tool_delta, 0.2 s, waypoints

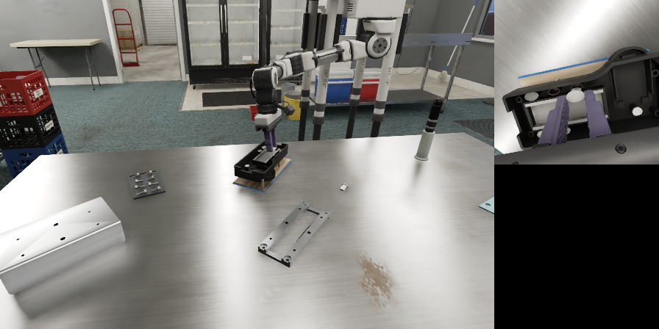R 80 422 918, 13 99 -5, -46 1 -89, 22. Base. Camera 520, 0 47 88, 100 1 0

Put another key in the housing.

R500500503500500500497 B500500500
